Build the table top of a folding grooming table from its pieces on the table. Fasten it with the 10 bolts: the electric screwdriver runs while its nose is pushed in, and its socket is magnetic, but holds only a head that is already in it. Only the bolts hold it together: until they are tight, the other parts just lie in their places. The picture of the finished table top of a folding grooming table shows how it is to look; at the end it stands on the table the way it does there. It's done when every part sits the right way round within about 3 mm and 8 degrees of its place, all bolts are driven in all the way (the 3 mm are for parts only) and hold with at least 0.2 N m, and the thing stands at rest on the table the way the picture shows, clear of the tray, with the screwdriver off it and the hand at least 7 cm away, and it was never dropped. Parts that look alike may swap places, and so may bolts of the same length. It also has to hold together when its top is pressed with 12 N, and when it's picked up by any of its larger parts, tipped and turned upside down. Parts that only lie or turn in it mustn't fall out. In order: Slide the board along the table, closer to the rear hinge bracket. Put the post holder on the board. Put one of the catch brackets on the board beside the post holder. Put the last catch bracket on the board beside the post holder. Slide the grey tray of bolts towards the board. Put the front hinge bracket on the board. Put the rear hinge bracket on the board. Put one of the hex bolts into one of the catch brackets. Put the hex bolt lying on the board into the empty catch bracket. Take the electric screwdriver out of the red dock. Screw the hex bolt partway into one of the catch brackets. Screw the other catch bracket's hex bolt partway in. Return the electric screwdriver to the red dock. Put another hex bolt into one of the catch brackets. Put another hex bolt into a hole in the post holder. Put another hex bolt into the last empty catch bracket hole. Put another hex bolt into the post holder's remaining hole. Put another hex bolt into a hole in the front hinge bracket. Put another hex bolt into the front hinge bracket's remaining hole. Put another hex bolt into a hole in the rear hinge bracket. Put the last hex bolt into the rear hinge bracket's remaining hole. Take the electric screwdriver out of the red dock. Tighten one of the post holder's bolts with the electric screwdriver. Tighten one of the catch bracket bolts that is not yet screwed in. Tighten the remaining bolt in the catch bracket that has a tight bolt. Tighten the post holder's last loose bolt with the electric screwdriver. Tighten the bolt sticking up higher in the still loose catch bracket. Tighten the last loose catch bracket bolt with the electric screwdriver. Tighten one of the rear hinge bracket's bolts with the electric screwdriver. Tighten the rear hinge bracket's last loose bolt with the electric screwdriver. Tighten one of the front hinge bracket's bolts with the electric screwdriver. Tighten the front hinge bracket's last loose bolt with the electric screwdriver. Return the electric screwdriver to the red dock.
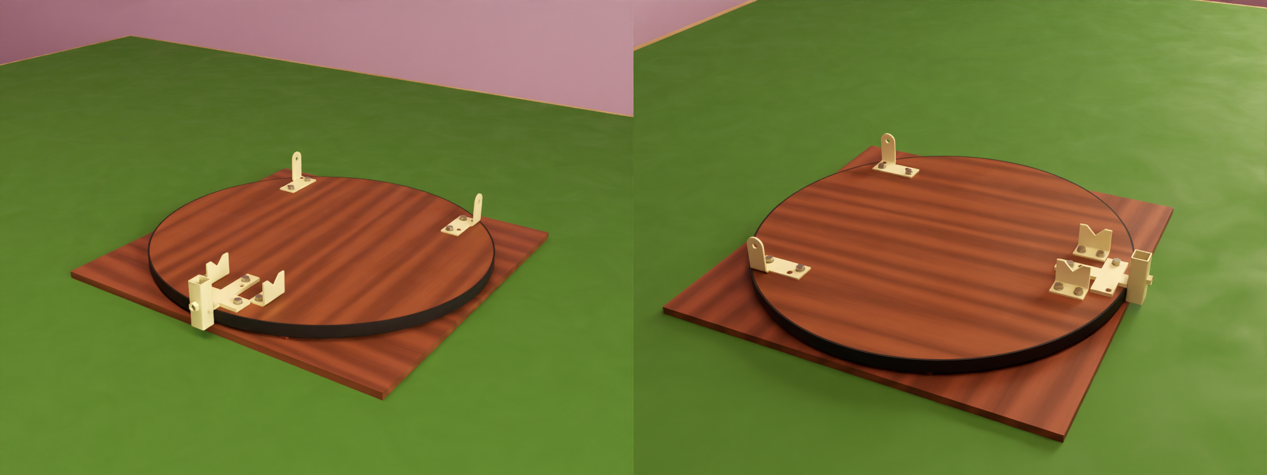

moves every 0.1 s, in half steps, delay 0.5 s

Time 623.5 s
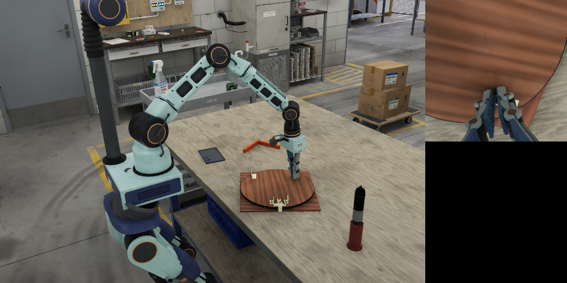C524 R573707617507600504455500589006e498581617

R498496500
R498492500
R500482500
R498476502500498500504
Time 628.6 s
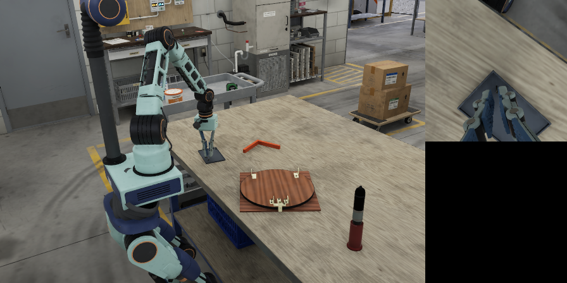C524 R483706676500600500403500525010e446566636

hold
hold
hold
hold
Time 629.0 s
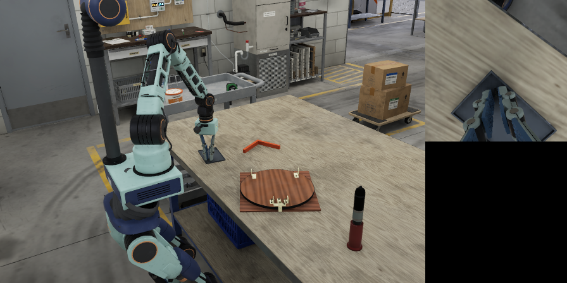C524 R483711677500600500403500525010e447569639

hold
hold
R500502500500500500490
hold
hold
R502500500
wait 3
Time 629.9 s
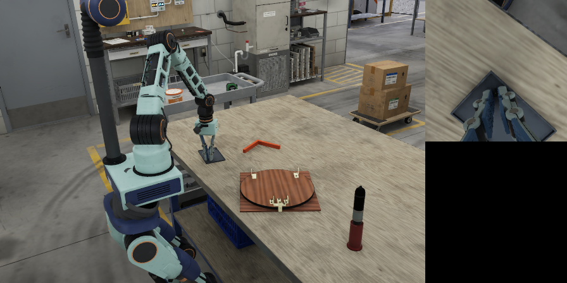C524 R482711677500600500403500525007e447569639

hold
hold
hold
hold
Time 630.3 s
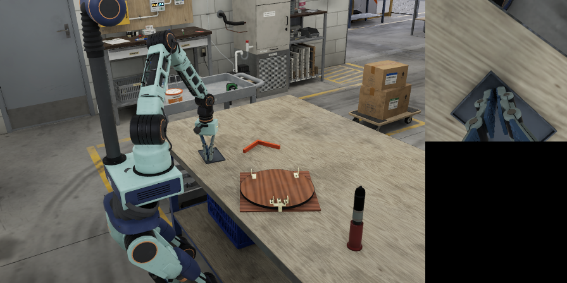C524 R483711677500600500403500525005e447569639

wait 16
R500496500
R500488500
R500474500
R500454498
R511444489500496500500
R534454468498488500500
R556468448498482502500
R568478436500480502500
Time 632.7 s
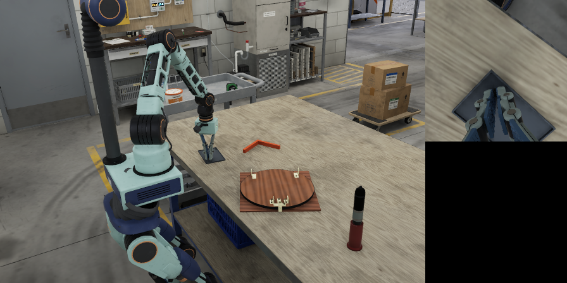C524 R483709677500600500403500525005e447568638

R571484430500478500500
R571490430500478500500
R573494429498476500500
R573496433498478498500
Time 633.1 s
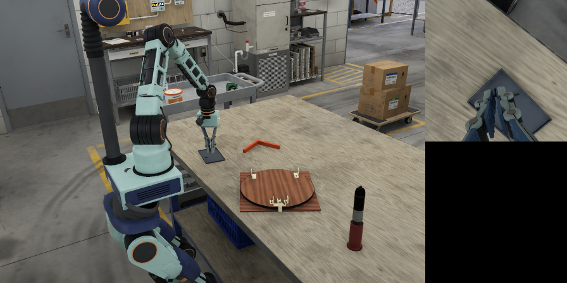C524 R487699673500600500402500519005e446562632

R573498433500478498500
R573500431500478500500
R575504431500476500500
R573508433498476498500
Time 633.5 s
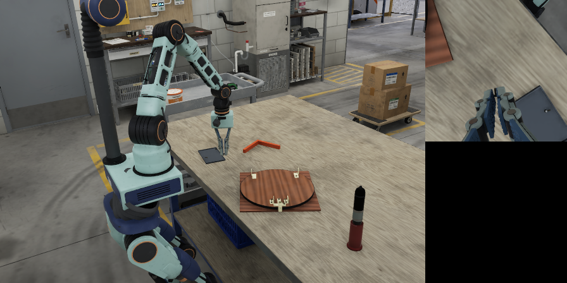C524 R502696657499600500400499502005e456558624

R573510433498478498500
R569510432500478500500
R569512432500478500500
R567514432500478498500
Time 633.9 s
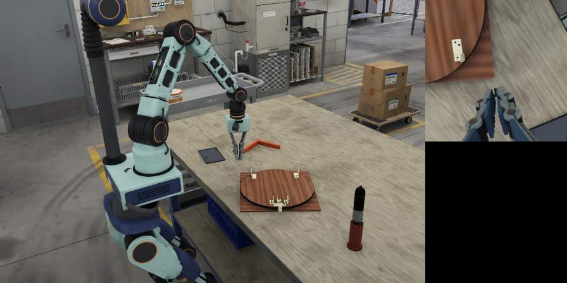C524 R518696642499600500401499485005e467557617

R562516440500480498500
R554524447500484500500
R541530461500488500500
R519532481
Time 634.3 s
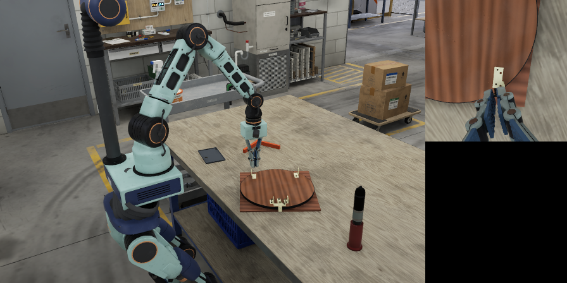C524 R533698628499600500405499468005e478560612

R504524496
R500514500
R500508500
hold
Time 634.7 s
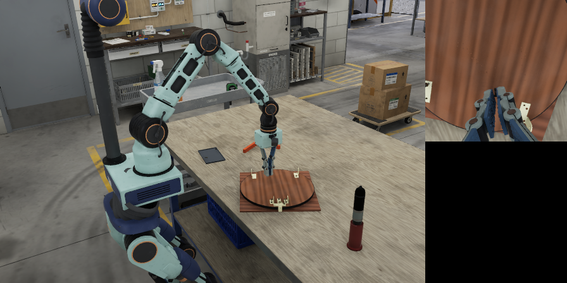C524 R546703615499600500410499456005e489564605

R500500502500500500514
R500500502500500500508
R500500500
hold
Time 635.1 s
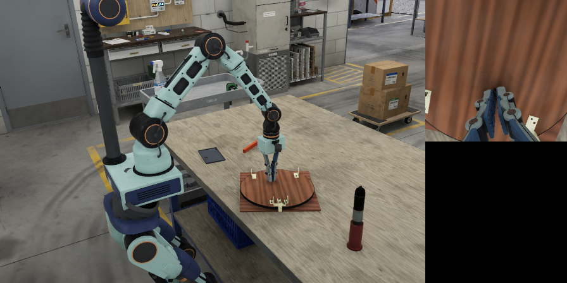C524 R547707614500600500411500454005e493568605

R500496500
hold
R500504500
hold
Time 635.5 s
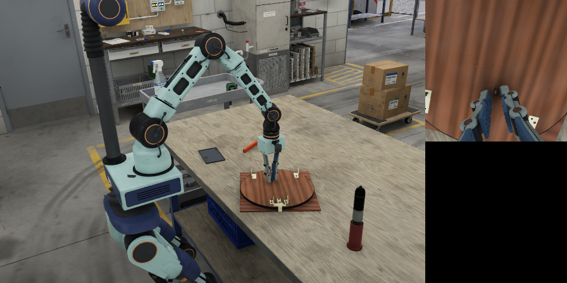C524 R547707614500600500411500454021e493568605

R500500500498500500500
R500494500494502498500
R500488500482506495500e478498535
R500486500463512488500e459512577
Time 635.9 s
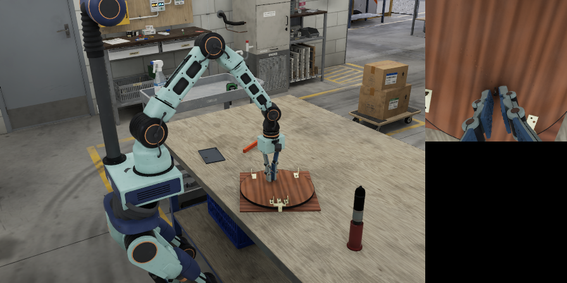C524 R547707614500600500411500454014e493567605

R500486502447516482500
R500488504439518476500
R502490502440516474500
R502492500453512479500
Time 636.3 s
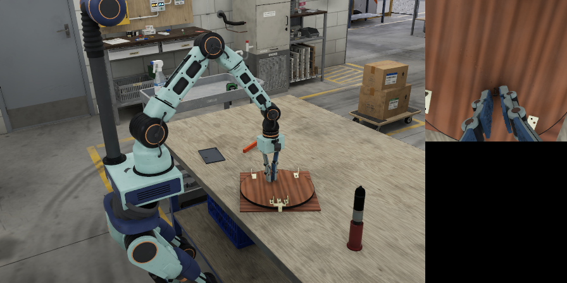C524 R547706614501600496410499455014e492568606

R502494500471506486500
hold
R500500500496500498500
hold
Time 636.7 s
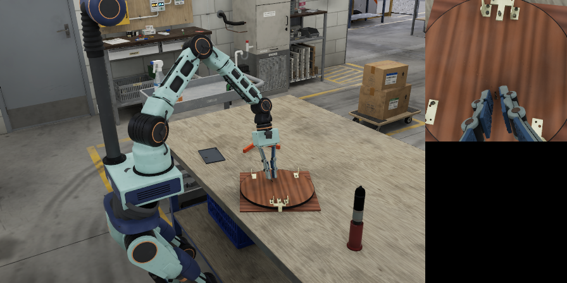C524 R547704614511591460406497467014e481574628

hold
hold
hold
hold
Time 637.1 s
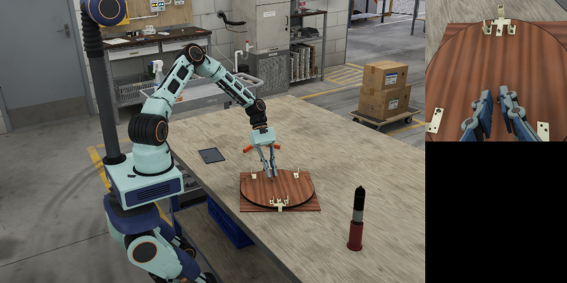C524 R548703614516581443404499471014e473585642

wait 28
R500502500496500500500
R498504502486500495500
R498506504471500490500
R497510508449498485500
R497514510437496482500
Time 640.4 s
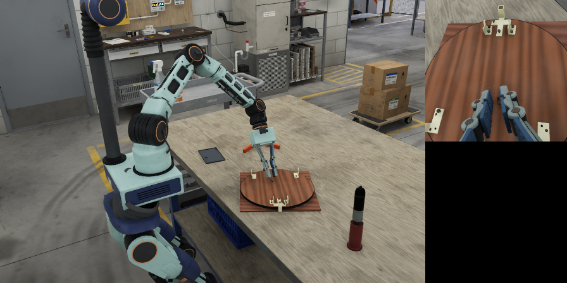C524 R548703613516581443404499471014e473585642

R495520510443496482500
R498520504457498485500
R498514500476500492500
R500506500
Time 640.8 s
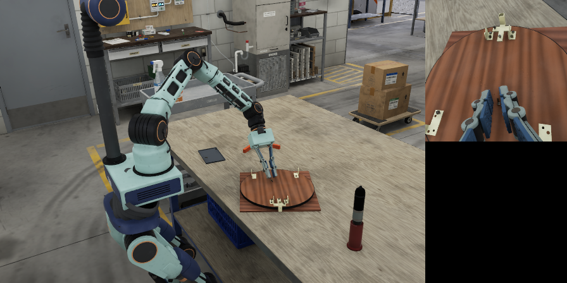C524 R547703614520570432404499472014e470592647

hold
hold
hold
hold
